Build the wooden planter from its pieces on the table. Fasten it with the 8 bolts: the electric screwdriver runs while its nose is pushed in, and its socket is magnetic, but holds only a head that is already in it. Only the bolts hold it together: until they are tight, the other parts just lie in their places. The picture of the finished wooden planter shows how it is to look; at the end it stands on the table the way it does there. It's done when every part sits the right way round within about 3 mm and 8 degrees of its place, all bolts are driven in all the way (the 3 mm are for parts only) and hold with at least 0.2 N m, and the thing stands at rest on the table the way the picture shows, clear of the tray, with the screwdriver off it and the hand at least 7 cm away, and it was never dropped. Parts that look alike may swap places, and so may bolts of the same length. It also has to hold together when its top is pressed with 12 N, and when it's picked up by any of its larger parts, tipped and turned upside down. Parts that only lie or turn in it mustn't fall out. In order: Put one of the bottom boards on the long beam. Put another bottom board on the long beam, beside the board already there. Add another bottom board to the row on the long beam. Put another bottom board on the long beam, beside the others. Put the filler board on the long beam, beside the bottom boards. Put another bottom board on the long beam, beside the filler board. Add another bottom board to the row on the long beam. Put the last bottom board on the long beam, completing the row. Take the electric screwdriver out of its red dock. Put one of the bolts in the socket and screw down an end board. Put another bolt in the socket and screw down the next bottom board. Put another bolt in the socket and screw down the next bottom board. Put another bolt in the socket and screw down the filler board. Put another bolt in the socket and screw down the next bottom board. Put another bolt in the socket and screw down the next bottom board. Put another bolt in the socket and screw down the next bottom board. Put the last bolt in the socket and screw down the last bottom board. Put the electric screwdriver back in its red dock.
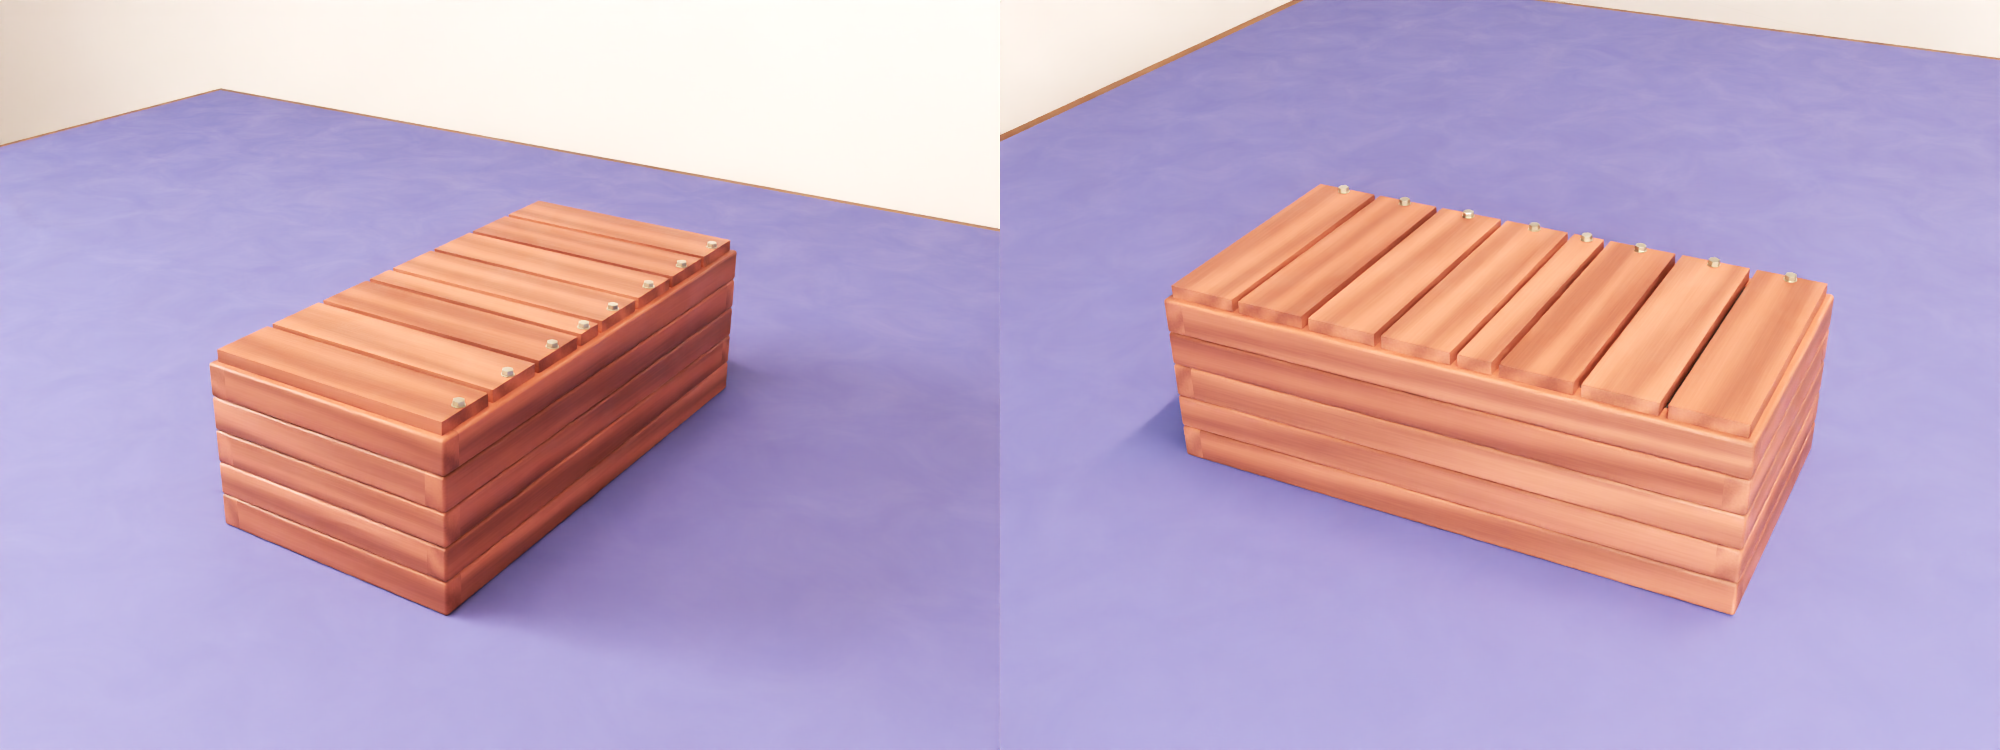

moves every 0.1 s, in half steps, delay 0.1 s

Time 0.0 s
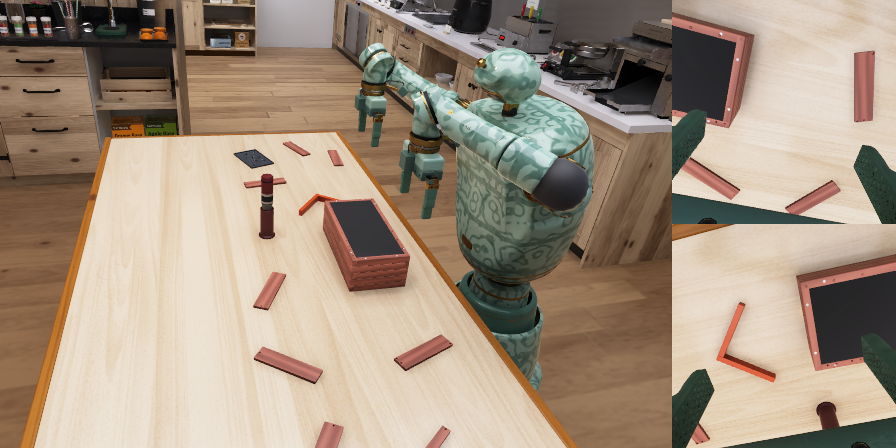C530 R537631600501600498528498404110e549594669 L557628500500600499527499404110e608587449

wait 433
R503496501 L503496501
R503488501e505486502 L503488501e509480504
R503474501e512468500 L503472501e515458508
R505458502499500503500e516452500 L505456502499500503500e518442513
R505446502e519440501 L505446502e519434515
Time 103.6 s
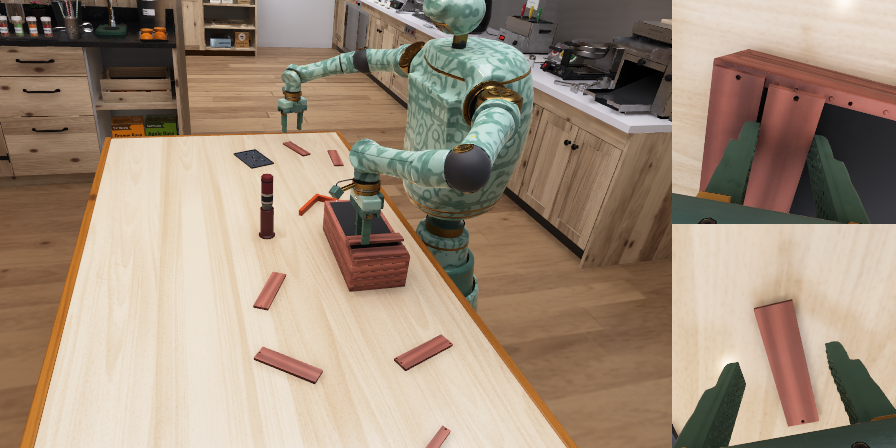C530 R472684747502600501578498563061e539605732 L534671526503600492476509597037e575596479

hold
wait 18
R500500500500500500497
R501516497 L500504500
R503538494500500500497 L500508500497500499500
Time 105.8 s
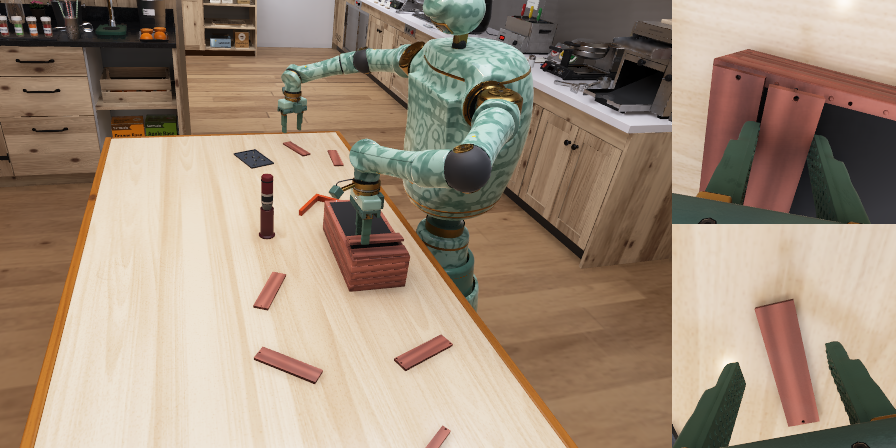C530 R472684747502600501578498563058e539605732 L534671526503600492476509597037e575596479

R503554494 L500510500
R502558495501500502497 L500508500
R502550495 L501508497
R503534496 L501506497
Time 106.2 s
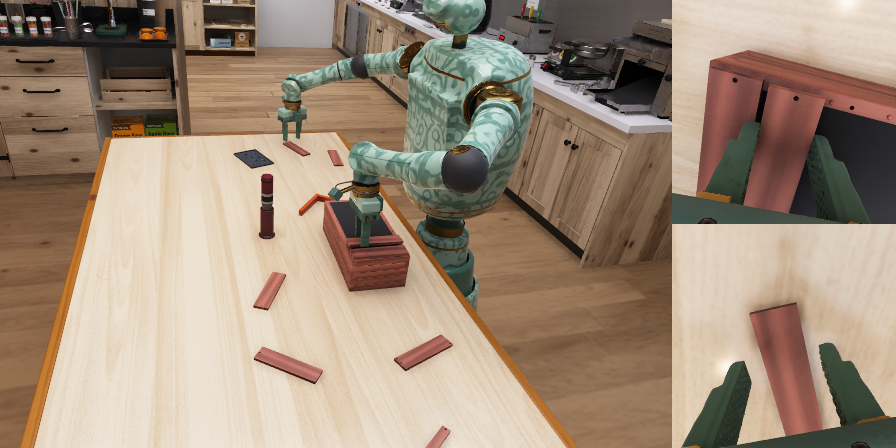C530 R472694746502600501578498563052e537610730 L533673526503599490476510597037e574597479

R502518499502500499500 L502504499
hold
hold
R500498500500500500503
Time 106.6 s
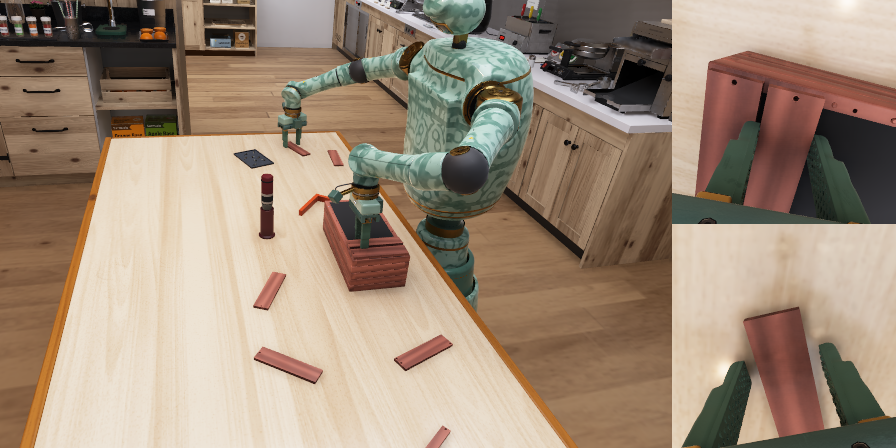C530 R472700745502600502578497563052e536613728 L533674526503600491476510597037e575597479

hold
R500498500500500500497
hold
R502498499500500500497 L500500500500500500506
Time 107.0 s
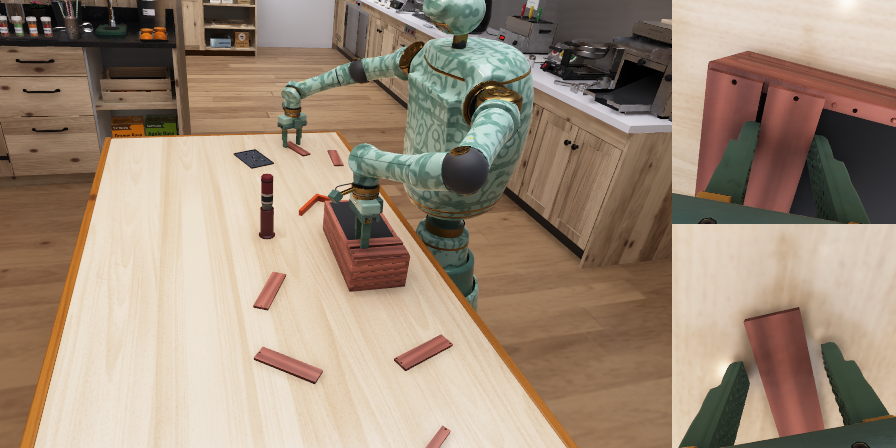C530 R472699745502600502578497563052e536613728 L533674526503600491476510597037e575597479

hold
R500500500500500500497
hold
R500500500500500500497
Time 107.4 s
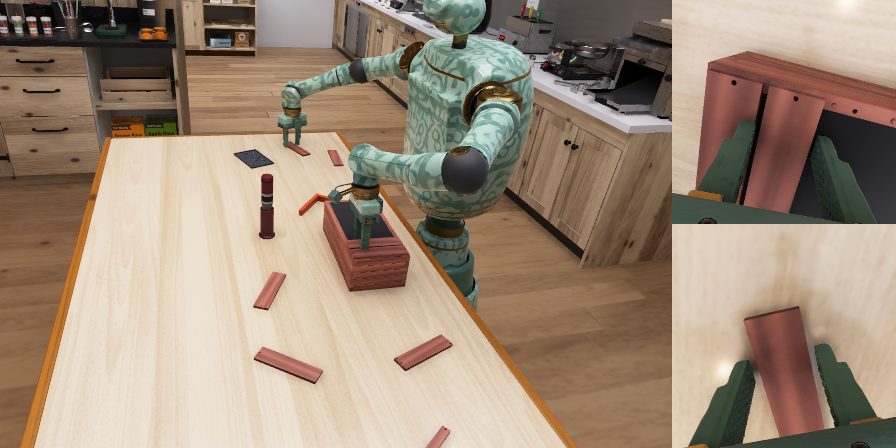C530 R472699745502600502578497563046e536613728 L533674526503600491476510597043e575597479

hold
R502498499500500500497
hold
R501498502500500500497
